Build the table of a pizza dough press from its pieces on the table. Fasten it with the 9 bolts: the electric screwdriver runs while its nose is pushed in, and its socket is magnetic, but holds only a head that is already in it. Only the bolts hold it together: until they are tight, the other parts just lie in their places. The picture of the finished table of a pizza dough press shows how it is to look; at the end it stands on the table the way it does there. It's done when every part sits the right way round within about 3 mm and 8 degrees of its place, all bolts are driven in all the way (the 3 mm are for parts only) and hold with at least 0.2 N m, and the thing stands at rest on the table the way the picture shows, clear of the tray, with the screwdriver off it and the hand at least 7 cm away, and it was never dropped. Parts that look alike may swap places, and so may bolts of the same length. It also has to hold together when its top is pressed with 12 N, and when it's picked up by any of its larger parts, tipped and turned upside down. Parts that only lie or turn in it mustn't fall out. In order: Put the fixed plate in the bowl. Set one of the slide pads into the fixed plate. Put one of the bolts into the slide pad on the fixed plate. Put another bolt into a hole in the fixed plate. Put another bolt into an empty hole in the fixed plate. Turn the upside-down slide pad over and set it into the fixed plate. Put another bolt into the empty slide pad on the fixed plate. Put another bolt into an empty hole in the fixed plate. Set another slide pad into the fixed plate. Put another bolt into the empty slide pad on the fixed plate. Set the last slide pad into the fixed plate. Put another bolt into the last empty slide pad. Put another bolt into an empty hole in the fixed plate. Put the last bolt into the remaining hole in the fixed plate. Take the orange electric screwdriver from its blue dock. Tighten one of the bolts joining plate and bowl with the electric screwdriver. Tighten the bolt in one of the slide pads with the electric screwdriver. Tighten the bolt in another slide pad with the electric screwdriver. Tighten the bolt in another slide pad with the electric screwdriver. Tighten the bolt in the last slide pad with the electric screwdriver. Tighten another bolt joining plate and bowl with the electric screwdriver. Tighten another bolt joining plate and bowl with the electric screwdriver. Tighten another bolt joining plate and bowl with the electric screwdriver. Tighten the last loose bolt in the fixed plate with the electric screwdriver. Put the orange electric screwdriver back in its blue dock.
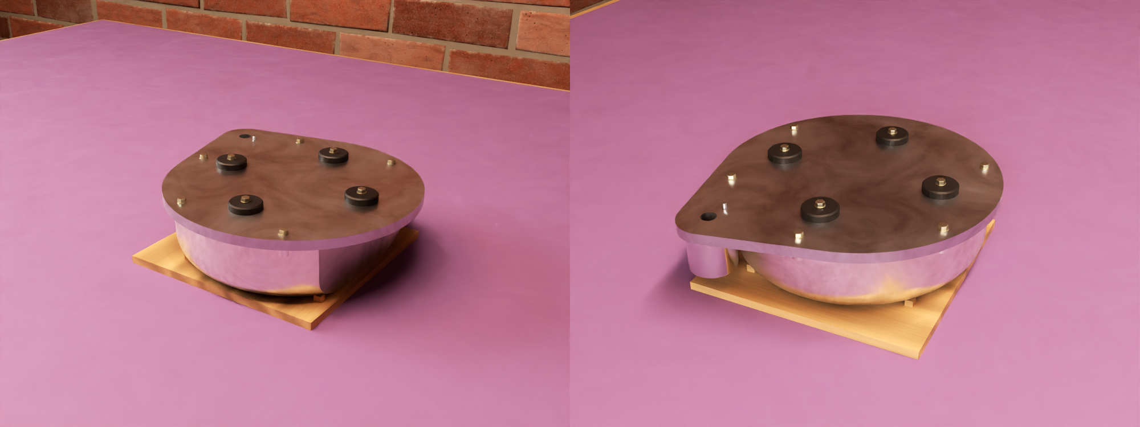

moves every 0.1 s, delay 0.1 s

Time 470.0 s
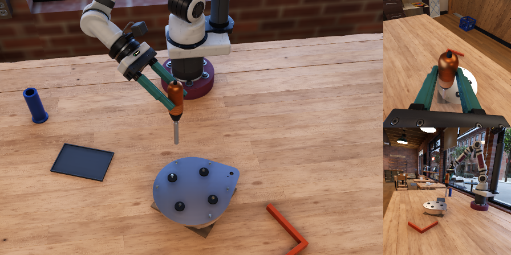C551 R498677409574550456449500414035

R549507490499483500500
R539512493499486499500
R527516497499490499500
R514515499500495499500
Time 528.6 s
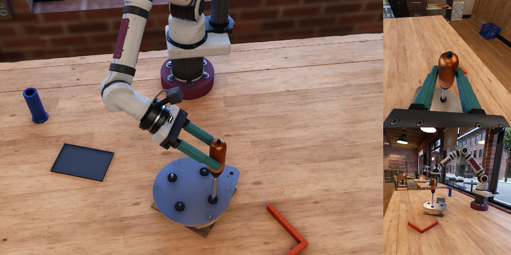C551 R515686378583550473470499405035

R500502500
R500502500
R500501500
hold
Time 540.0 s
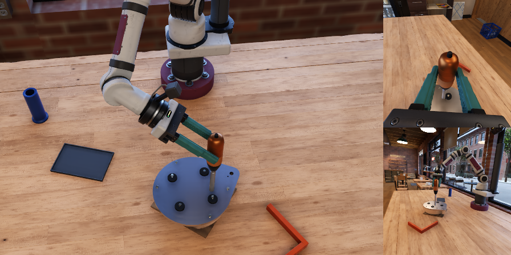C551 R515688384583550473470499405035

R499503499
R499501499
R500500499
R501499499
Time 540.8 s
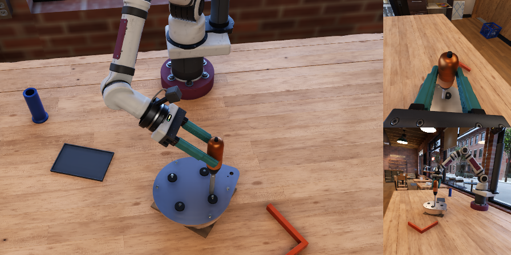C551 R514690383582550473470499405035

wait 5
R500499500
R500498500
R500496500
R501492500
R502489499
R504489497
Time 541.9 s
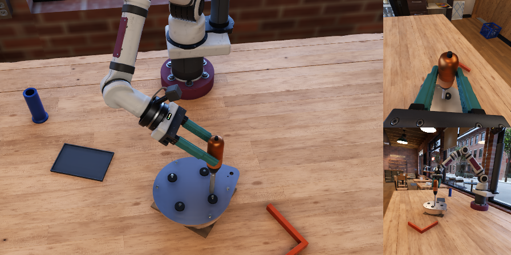C551 R515688383582550473470499405035

R505490495
R506493494
R505497496
R503499498
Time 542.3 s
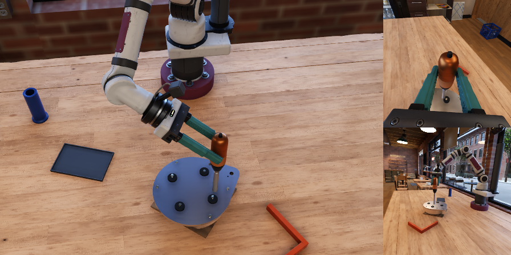C551 R517684381582550474470499405035

hold
hold
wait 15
R498500502
R495500505
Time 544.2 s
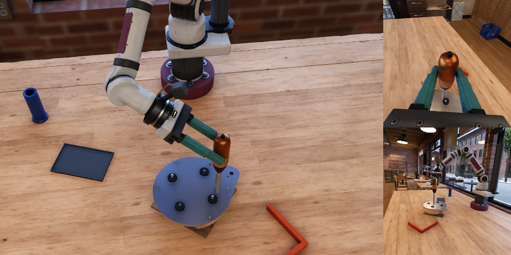C551 R517684381582550473470499405035

R493502506
R494504506
R496507505
R497509502
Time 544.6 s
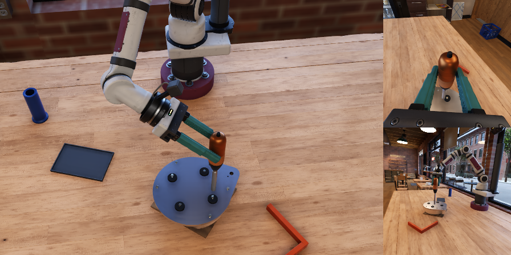C551 R515686383583550473470499405035

R499509501
R500507500
R500504500
R499502500
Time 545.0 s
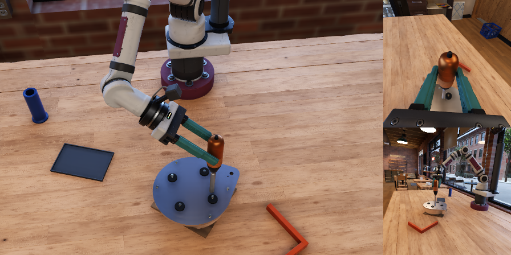C551 R515690383583550473470499405035

R499500499
hold
R501499499
R501499499
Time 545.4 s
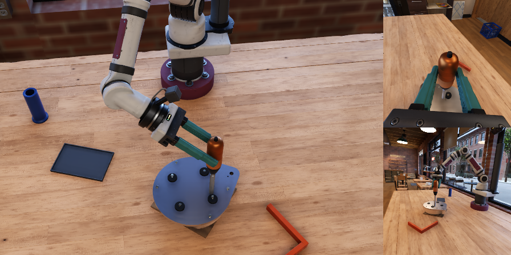C551 R514690383582550473470499405035

hold
R500499499
hold
hold
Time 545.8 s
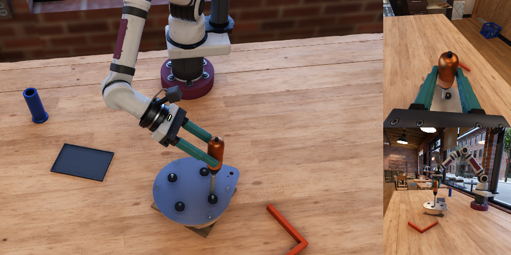C551 R515690383582550473470499405035

hold
hold
hold
hold
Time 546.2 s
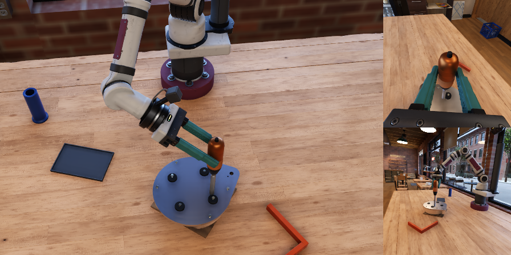C551 R515690383582550473470499405035

hold
hold
R500499500
R500497500
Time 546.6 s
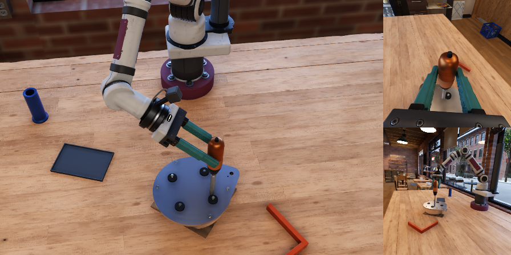C551 R515690383582550473470499405035

R500493500
R500490500
R503489498
R505489496
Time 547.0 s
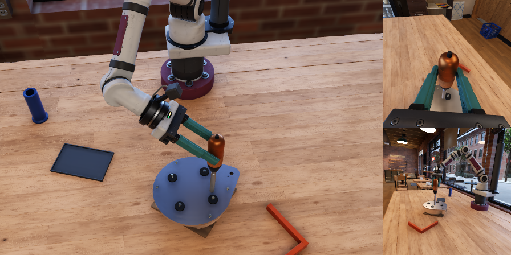C551 R515686382582550473470499405035

R506492495
R506496495
R504498497
hold
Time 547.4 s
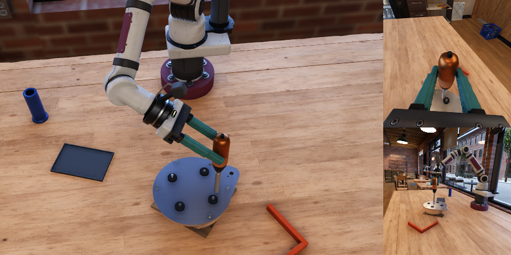C551 R518684380583550474470499405035

R500499500
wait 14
R498501498
R495503495
R494504494
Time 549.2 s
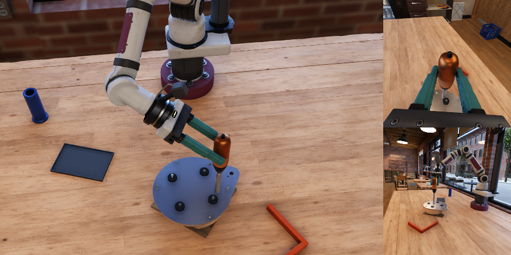C551 R517685380583550473470499405035

R495503495
R498502497
hold
R500501500
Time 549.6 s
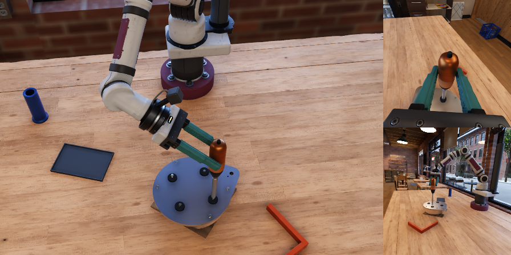C551 R515686378583550473470499405035

R500501500
R500502500
R500502500
hold
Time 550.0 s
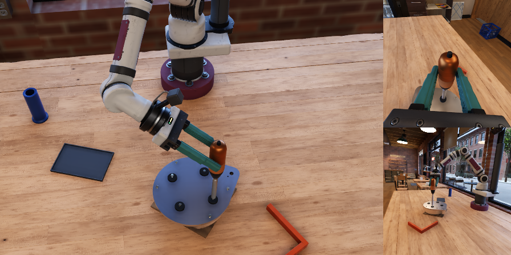C551 R516687378583550473470499405035

R499501500
hold
R499502501
R499503502
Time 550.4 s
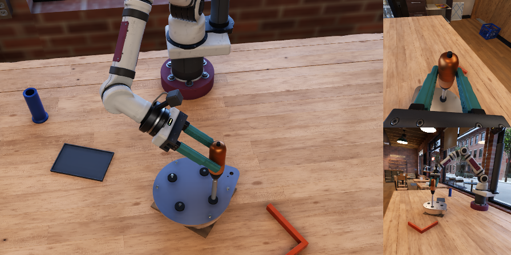C551 R515687378583549473470499405035

R499503501
R499503500
hold
hold
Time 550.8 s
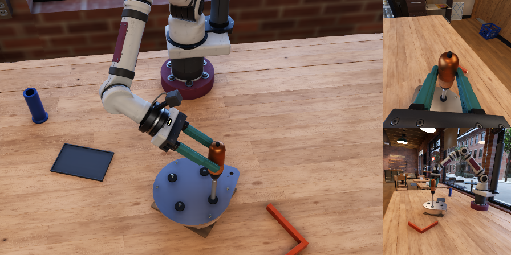C551 R515688378583549473470500405035

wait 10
R500503500
R500504500
R500504500
hold
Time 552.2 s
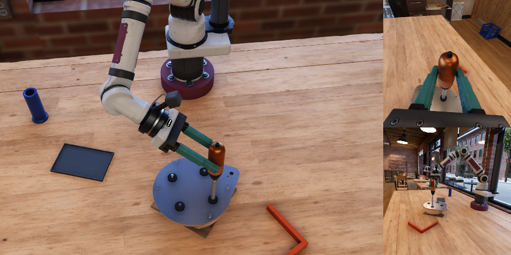C551 R515688378583549473470500405035

R501504500
hold
hold
R500503500
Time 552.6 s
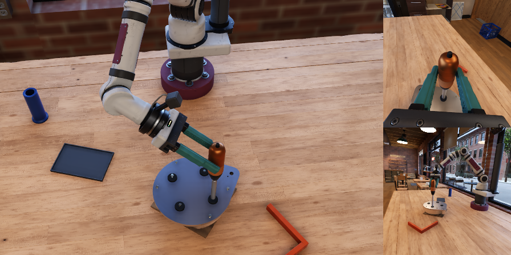C551 R515689378583549473470499405035

hold
R500504500
hold
hold
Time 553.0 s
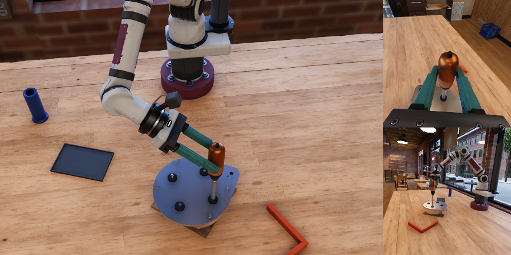C551 R515689378583549473470499405035

hold
R501504500
hold
hold
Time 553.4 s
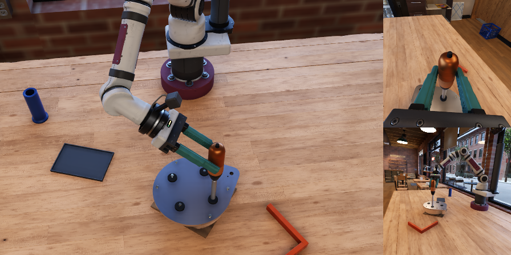C551 R515689378583549473470499405035

R500504500
hold
hold
hold
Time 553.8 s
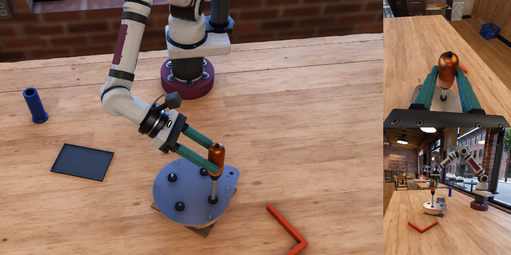C551 R515689378583549473470499405035

R501504500
hold
R500504500
R500504500
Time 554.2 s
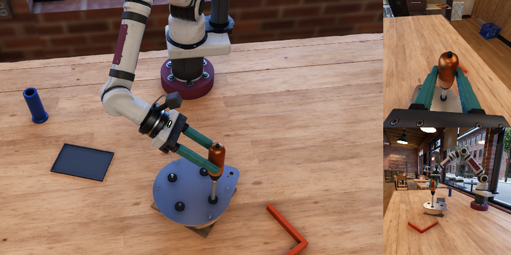C551 R515689378583549473470499405035

hold
hold
R501504500
hold
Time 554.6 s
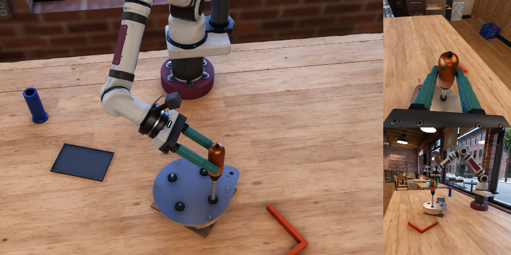C551 R515689378583549473470499405035

hold
R500504500
hold
R500505500
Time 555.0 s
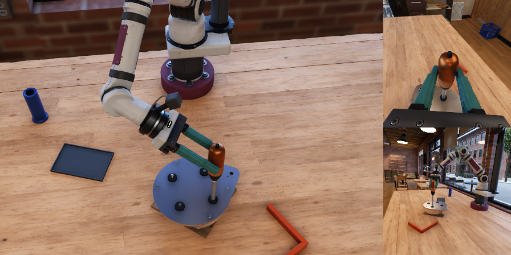C551 R515689378583549473470499405035

hold
R501504500
hold
hold
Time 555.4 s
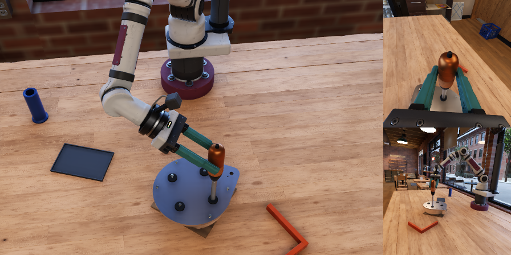C551 R515690378583549473470499405035

R500504500
hold
R500505500
hold
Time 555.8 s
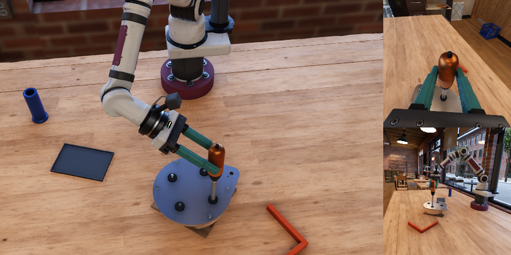C551 R515690378583549473470499405035

R501504500
hold
hold
R500504500
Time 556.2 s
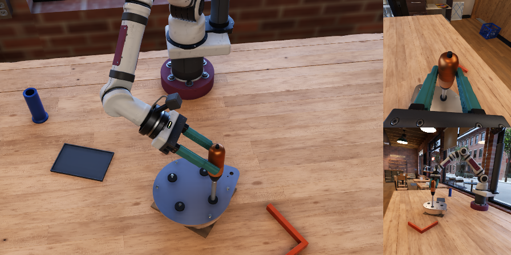C551 R515690378583549473470499405035

hold
hold
hold
R501504500
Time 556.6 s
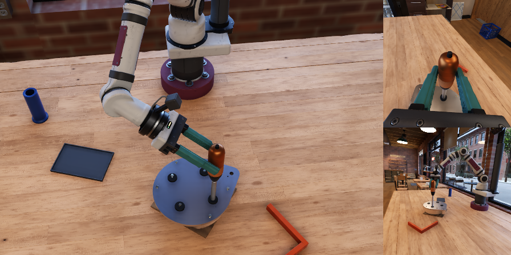C551 R515690378583549473470499405035

hold
hold
R500504500
hold
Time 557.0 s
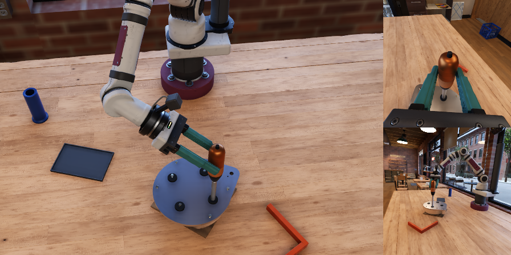C551 R515690378583549473470499405035

hold
hold
hold
R501502500
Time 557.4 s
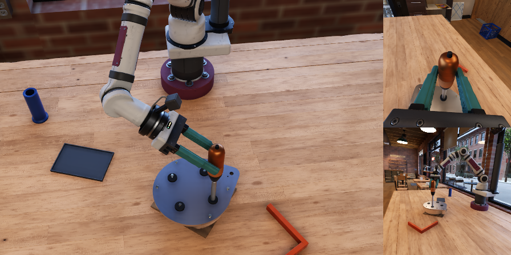C551 R515690378583549473470499405035

R501498500
R499494500
R495490499
R487486497
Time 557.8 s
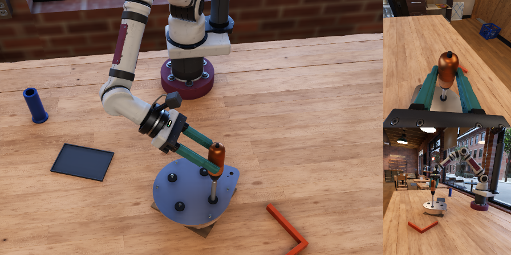C551 R514688378583549473470499405035

R476488495
R470492493
R470495493
R475498494
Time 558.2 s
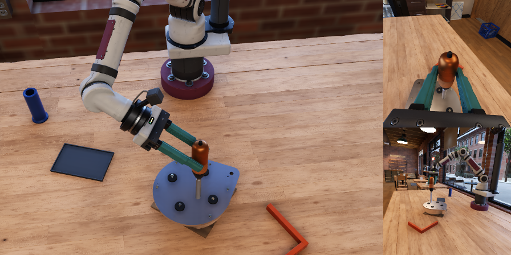C551 R505684376583550474470499405035

R482500495
R490500497
R496500498
hold
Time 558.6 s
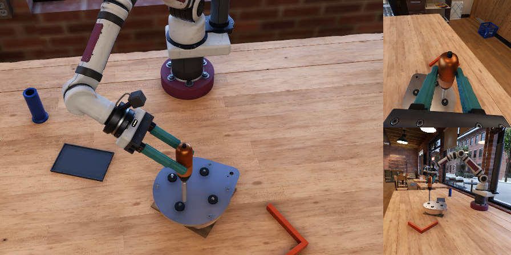C551 R498684374582550473470499405035

R500499500
hold
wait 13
R498501499
R495503498
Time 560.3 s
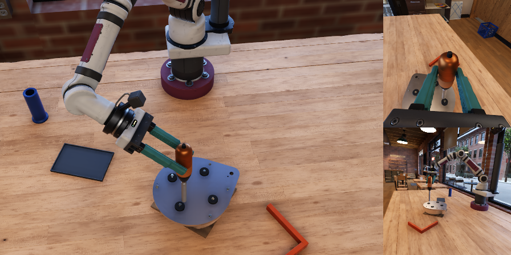C551 R498685374582550473470499405035

R494504498
R495503498
R497502499
R498502499
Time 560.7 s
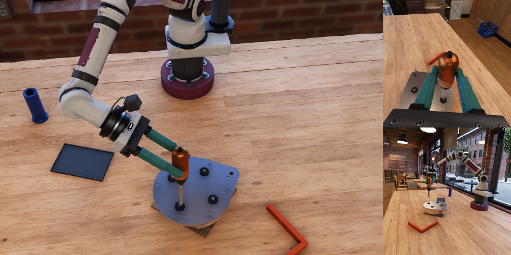C551 R496686373583550473470499405035

R499502500
hold
R500500500
R500501500
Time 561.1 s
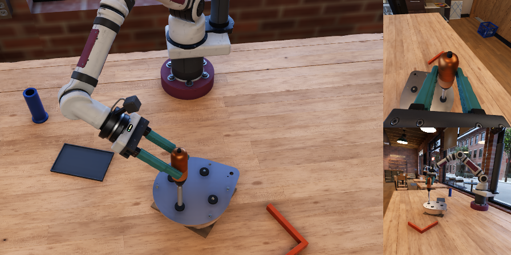C551 R496687373582550473470499405035

hold
R500501501
R499501501
R498501500
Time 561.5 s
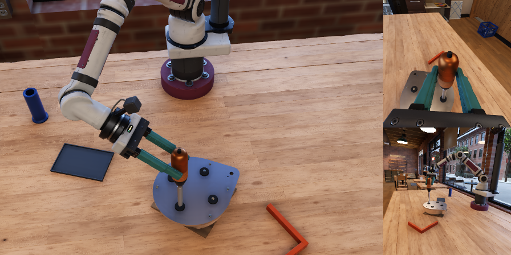C551 R496687374583550473470499405035

R498502500
R498502501
hold
hold
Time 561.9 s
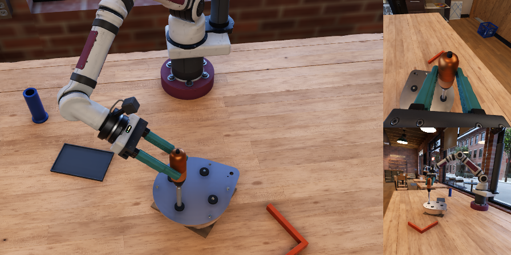C551 R495688374583549473469499405035

hold
R500502500
R500502499
R501502499
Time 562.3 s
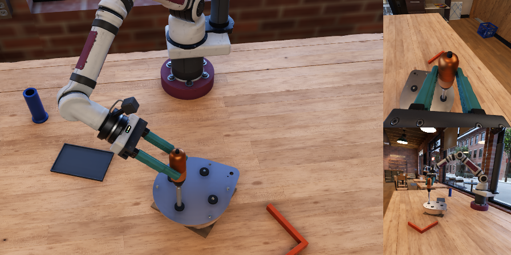C551 R495688374583549473470499405035

hold
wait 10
R500503500
R500504500
R500504500
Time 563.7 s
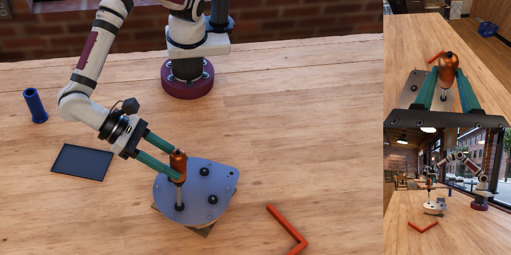C551 R495688373583549473470499405035

R501504500
R501504500
hold
R500504500
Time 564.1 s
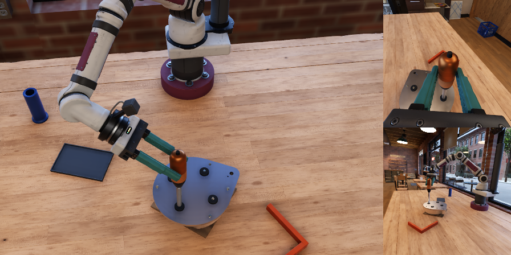C551 R495689373583549473470499405035

hold
hold
R501504500
hold
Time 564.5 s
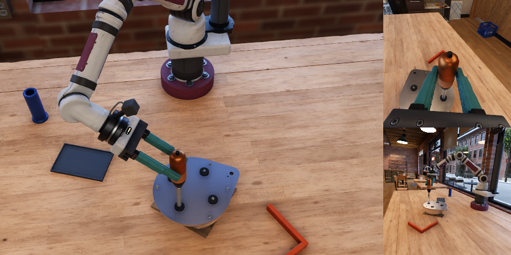C551 R495689373583549473470499405035

hold
hold
hold
R501504500
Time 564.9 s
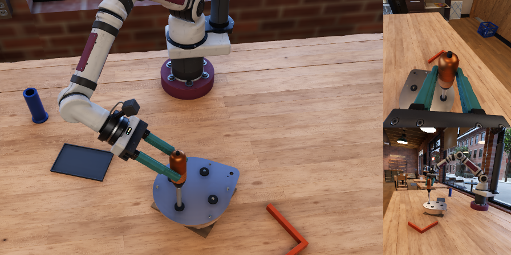C551 R495689373583549473470499405035

hold
hold
hold
R500504500
